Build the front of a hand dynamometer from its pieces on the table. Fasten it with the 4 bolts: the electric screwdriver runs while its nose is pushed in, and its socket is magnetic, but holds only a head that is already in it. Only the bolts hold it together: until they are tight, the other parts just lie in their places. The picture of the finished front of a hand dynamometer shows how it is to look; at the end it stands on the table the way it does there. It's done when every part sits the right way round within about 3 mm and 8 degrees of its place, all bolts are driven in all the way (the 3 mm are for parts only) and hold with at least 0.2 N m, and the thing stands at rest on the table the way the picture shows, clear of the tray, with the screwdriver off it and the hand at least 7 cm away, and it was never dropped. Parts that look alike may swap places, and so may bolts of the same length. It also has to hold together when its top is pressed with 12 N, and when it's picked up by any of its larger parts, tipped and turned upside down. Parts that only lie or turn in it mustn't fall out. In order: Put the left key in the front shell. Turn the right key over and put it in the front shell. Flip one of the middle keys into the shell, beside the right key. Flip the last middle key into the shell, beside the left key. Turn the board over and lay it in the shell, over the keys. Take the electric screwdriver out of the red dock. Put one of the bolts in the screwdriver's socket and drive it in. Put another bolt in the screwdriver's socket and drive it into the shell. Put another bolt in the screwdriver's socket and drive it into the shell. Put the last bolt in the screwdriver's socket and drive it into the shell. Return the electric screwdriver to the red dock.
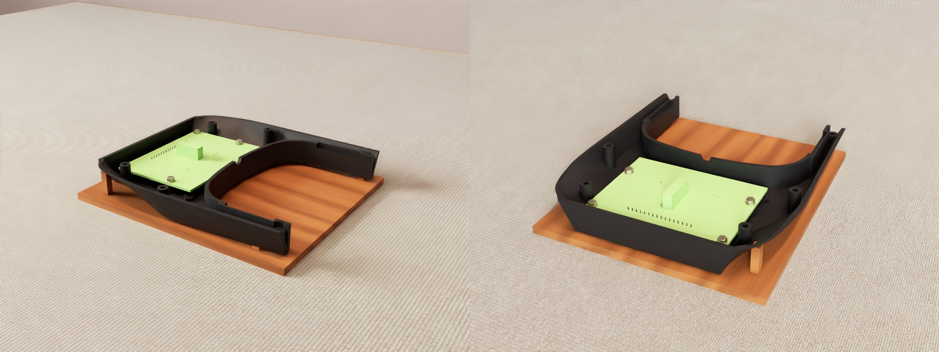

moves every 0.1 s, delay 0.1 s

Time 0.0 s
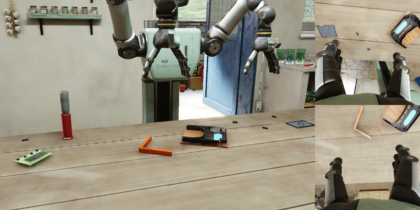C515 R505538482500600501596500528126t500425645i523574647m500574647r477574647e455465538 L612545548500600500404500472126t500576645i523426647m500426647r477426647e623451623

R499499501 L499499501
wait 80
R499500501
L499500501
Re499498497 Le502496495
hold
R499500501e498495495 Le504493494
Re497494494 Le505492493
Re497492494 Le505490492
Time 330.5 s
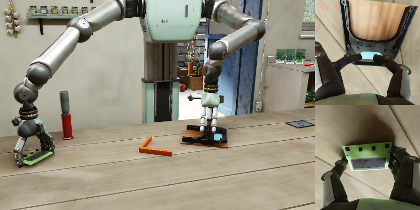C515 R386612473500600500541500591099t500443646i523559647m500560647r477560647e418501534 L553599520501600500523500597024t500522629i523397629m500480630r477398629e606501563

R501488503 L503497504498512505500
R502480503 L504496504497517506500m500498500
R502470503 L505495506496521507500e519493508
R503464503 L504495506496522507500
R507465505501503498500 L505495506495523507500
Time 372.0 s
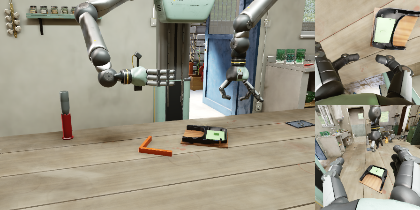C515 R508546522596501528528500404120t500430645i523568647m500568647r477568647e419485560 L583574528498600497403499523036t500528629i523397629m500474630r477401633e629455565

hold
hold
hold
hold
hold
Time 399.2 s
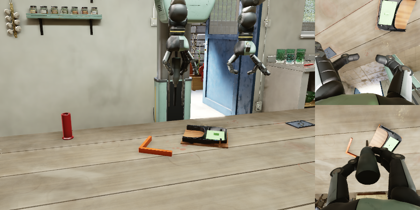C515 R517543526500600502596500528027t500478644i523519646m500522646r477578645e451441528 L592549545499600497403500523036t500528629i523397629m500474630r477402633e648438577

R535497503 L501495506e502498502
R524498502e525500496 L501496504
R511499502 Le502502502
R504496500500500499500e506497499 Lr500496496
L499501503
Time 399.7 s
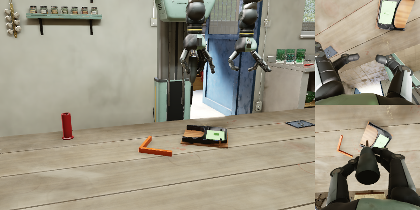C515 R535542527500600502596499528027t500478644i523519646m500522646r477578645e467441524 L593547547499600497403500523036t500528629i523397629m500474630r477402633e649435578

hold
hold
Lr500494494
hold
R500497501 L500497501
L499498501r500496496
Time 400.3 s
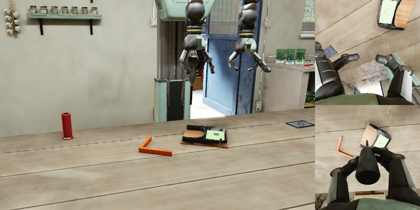C515 R535542527500600503596499528027t500478644i523519646m500522646r477578645e467441524 L593546547499600497403500523036t500528629i523397629m500474630r477402633e649435578

hold
Ri500476489
Re500506500 Le501506502
hold
Re499509501 Lr500496496e502507504
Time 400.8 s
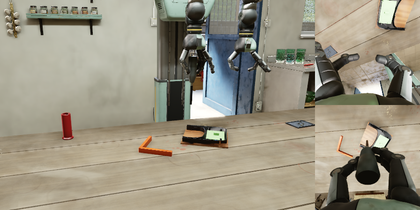C515 R535542527500600503596499528027t500477644i523518646m500522646r477578645e467442524 L593546547499600497403500523036t500528629i523397629m500474630r477402633e649435579

L500497500e502507504
R499498502500500501500 Le501509505
Le501507505
R499498501 Lr500496496e501509505
Le501509505
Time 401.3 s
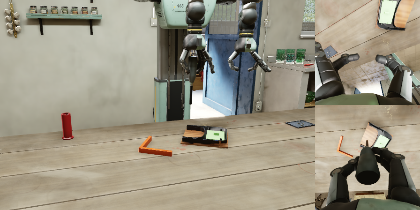C515 R535542527500600502596500528027t500477644i523518646m500522646r477578645e466447524 L593546547499600497403500523036t500528629i523397629m500474630r477402633e651439581

Le500509505
Le500509505
R500498501 Lr500496496
Le500508504
L499500501e500509504
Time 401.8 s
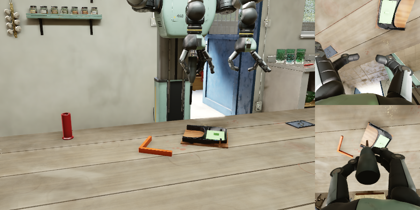C515 R534542527500600502596500528027t500477644i523518646m500522646r477578645e464452525 L593546547499600497403500523036t500528629i523397629m500474630r477402633e651443584

hold
R500498501 L500499501r500496496e499505503
hold
hold
hold
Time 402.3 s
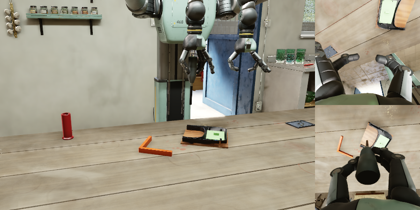C515 R535542527500600502596500528027t500477644i523518646m500522646r477578645e464455526 L593546547499600497403500523036t500528629i523397629m500474630r477402634e652447585

hold
Lr500496496
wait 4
Lr500496497
hold
hold
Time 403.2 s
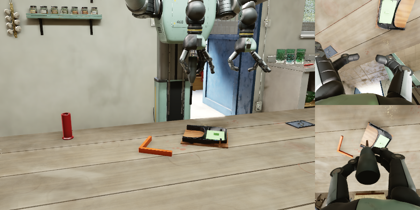C515 R535542527500600502596500528027t500477644i523518646m500522646r477578645e464455526 L593546547499600497403500523036t500528629i523397629m500474630r477403634e652446585

Lr500496496
hold
Lr500496497
hold
hold
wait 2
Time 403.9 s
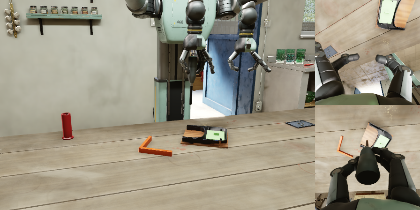C515 R535542527500600502596500528027t500477644i523518646m500522646r477578645e464455526 L593546547499600497403500523036t500528629i523397629m500474630r477398630e652446585

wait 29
L501500501t500498500m500502500
L505503503500497500500t500494500m500505500
L510507505500493500500t500491500m500509500
L518512508500489500500t500489500m500511500
L525517509500486501500t500491500m500505500
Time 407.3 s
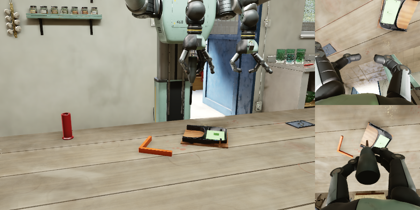C515 R534542527500600502596500528027t500477644i523518646m500522646r477578645e464455526 L596548548499600497401500516025t500522629i523397629m500480631r477397629e653448587

L530520510500483501500m500505500
L532521511501482500500t500504499m500502499r500501501
L531521511501482500500t500503498i500503503m500505498r500505505
L531521512500482500500t500502499i500505505m500506498r500506505
L530520512500482500500i500506505r500506505e515512521
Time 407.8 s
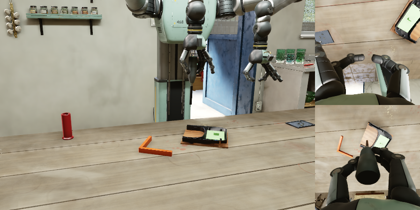C515 R535542527500600502596500528027t500477644i523518646m500522646r477578645e464455526 L613560553499600498401498484014t500519628i523398630m500487629r477399631e664456597

R501499501 L531520512500482500500t500498500i500506505r500506505
R508499499e510494500 L532521511500482500500m500502500r500506505
R518499497e521486500 L532521511500482500500t500497499i500501501r500506504
R531497493e535477502 L531521511500483500500r500501501
R541497490m500475490e547472505 L531521511501482500500r500499499e509516520
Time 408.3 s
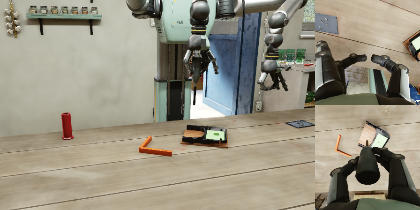C515 R540542526500600503596500528027t500477644i523518646m500522646r477578645e468452526 L630571559499600498412498452008t500517628i523406636m500491629r477408638e671464609

R546498488e552475508 L531521511501482500500t500498501i500492493m500496502r500491493
R549497487 L531520511500482499500r500495495
R550498488e552500507 L530520512500483499500r500494495
R549499489 L529520512500482500500i500494494e505513517
R548498488e551507513 L530520511500482500500i500496496
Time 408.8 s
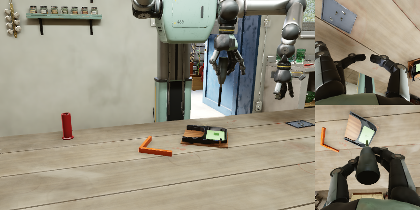C515 R567542519499600503596500528027t500477644i523518646m500522646r477578645e496443530 L647583565499600499433499426009t500515629i523402633m500488630r477404635e675470620

R546498489 L530520512500482500500i500497498r500496497
R541501490 L531518511500482499500r500496497
R530507493 L530520512500482499500i500496496
R517511495 L527518510500484500500r500496497
R506514498 L524516509500485500500i500498498
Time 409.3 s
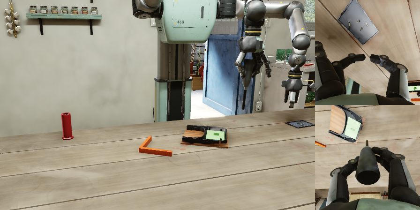C515 R589544513499600503596500528027t500477644i523518646m500522646r477578645e520449537 L665595571499600500462499408009t500515629i523399630m500488630r477400632e677475628

R499512500 L518511507500488499500e500510503
R498507501 L511507505500493499500
R498502502500500499500 L505503503500497500500
R499499502
hold
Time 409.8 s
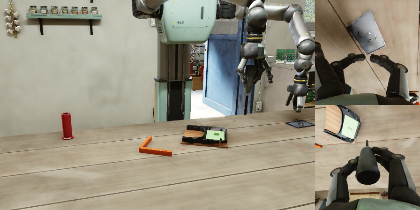C515 R590549513500600503596499528027t500477644i523518646m500522646r477578645e523453538 L672600573499600500476500403009t500515629i523397629m500488630r477397629e677479630

L499499501
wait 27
Rt500527489
hold
hold
Rt500527488
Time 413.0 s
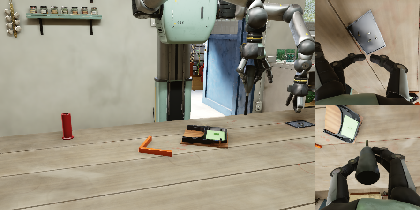C515 R590549513500600503596499528027t500477644i523518646m500522646r477578645e523453538 L672600573499600500476500403009t500515629i523397629m500488630r477397629e677479630

hold
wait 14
L499499501499503499500
L500500501499508499500
L501500501498513499500
L501501500497517498500
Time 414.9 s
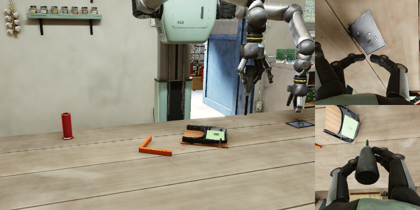C515 R590549513500600503596499528027t500477644i523518646m500522646r477578645e523453538 L672601573500600499471499404009t500515629i523397629m500488630r477397629e677479630

L501501500496520498500
L501501500496522497500
L502501500497522497500
L502502500497521497500
L502502500497521497500e500505507
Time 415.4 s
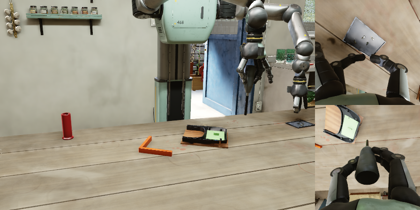C515 R590549513500600503596499528027t500477644i523518646m500522646r477578645e523453538 L674602573503600493441496420009t500515629i523397629m500488630r477397629e678479633

L501502500497521496500
L502502501497521496500
L501503500497520496500
L501506500498516496500
L500510500498512497500
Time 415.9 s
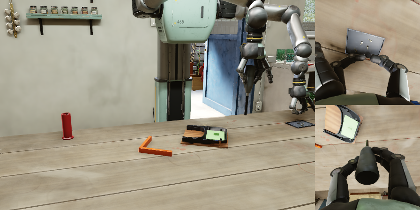C515 R590549513500600503596499528027t500477644i523518646m500522646r477578645e523453538 L675603572505599487414498449009t500515629i523397629m500488630r477397629e678480637

L500514500499507499500
L499516501499503499500
L499513501
L499508501500500500500
L499503500
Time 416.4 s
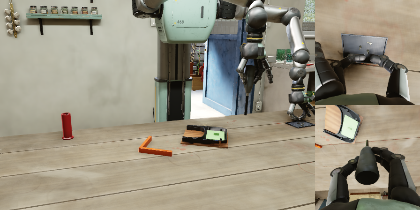C515 R590549513500600503596499528027t500477644i523518646m500522646r477578645e523453538 L676611572506598484407500463009t500515629i523397629m500488630r477397629e677483634

R498498501
hold
hold
hold
hold
hold
hold
hold
hold
hold
hold
hold
Ri500477490
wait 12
L499501501500501500500
L499505502500503500500
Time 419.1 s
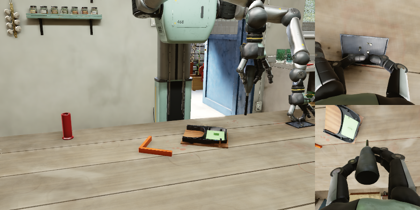C515 R590549513500600503596499528027t500477644i523518646m500522646r477578645e523453538 L676613572506599484407500463009t500515629i523397629m500488630r477397629e677484633

L499507502500504500500
L499506501
L499504500
L499502501
L499500501
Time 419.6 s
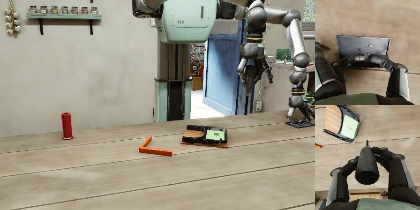C515 R590549513500600503596499528027t500477644i523518646m500522646r477578645e523453538 L676616572505599484406500467009t500515629i523397629m500488630r477397629e677485632

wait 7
Lt500496500m500504500
Lt500495500m500505500
hold
Lt500496500m500505500
Lt500496500m500504500
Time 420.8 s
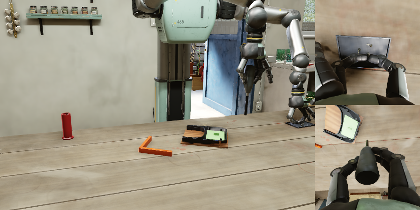C515 R590549513500600503596499528027t500477644i523518646m500522646r477578645e523453538 L676616572505599484406500467001t500510628i523397629m500492630r477397629e677485632

hold
Lt500501500m500501500
Lt500500499i500503503m500503498r500503502
Li500505504r500505504
Lt500499499i500506505r500506505
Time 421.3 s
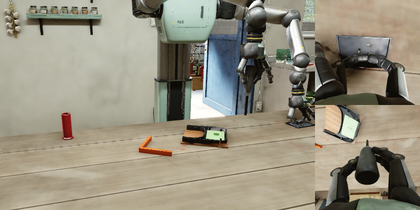C515 R590549513500600503596499528027t500477644i523518646m500522646r477578645e523453538 L676616572505599484406500467000t500509629i523398630m500494630r477399630e677485632

Li500505504r500504504
Li500505504r500505504
Lr500506505
L498499501499500500500t500498499m500503499r500503503
L498498501t500496498i500503502m500506497r500506504
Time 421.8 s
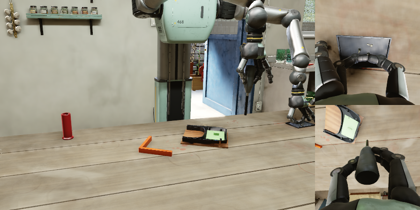C515 R590549513500600503596499528027t500477644i523518646m500522646r477578645e523453538 L676616572506599484406500467000t500509628i523406636m500495630r477400632e677485632

L499496501t500494497i500505503m500509495r500506505
L499493501i500507504m500510494r500507506
L498491500i500507504r500506505
L499488500i500507504r500505504
L499486500i500507504
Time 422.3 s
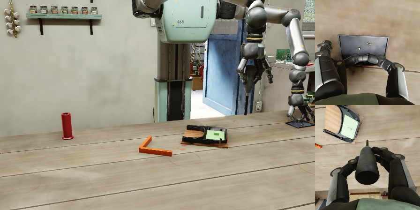C515 R590549513500600503596499528027t500477644i523518646m500522646r477578645e523453538 L675613572506598483406500467000t500509629i523413640m500495630r477408638e677484633

L499489501i500507503
Li500506503r500501501
hold
Rt500528487
hold
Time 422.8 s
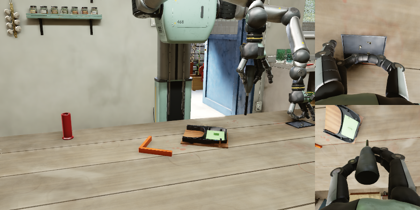C515 R590549513500600503596499528027t500477644i523518646m500522646r477578645e523453538 L676610572505598483406500467000t500509629i523422645m500495630r477411640e677483635

Lt500497498i500499499m500505496r500499499
Li500494497m500504497r500496497
Li500491496r500494496
Li500491495r500492495
Lm500506497
Li500498499m500506496r500497498
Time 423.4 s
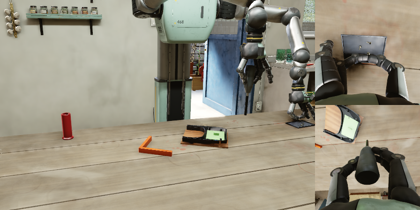C515 R590549513500600503596499528027t500477644i523518646m500522646r477578645e523453538 L676610572505598483406500467000t500509629i523415642m500495630r477411640e677483635

Lt500496498i500501501m500507496r500499499
Lt500496497i500503502m500508495
Lt500495497i500505503m500509495r500501501
Li500505502m500509494r500504503
Li500505502r500506504
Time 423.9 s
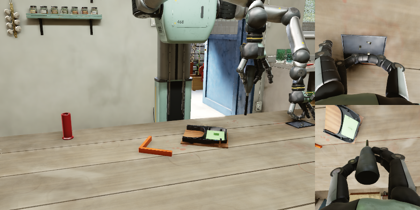C515 R590549513500600503596499528027t500477644i523518646m500522646r477578645e523453538 L676610572505598483406500467000t500509629i523414641m500495630r477407637e677483635

Li500505502r500503502
hold
Li500503502r500501501
hold
hold
Lr500499499
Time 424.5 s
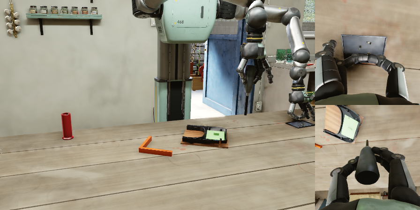C515 R590549513500600503596499528027t500477644i523518646m500522646r477578645e523453538 L676610572505598483406500467000t500509629i523421645m500495630r477412641e677483635

Lr500499499
hold
Lr500502501
Lr500504502
hold
Lr500504502
Lr500504502
Lr500504502
hold
